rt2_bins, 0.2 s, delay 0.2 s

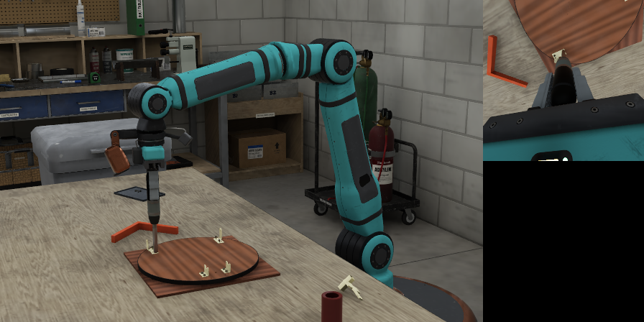R 743 103 174, 1 0 -100, 17 98 1, 31. Camera 1220 1724 644, -39 -89 -23, -91 41 -2

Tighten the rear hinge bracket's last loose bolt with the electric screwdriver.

0 128 128 128 128 128 128 255
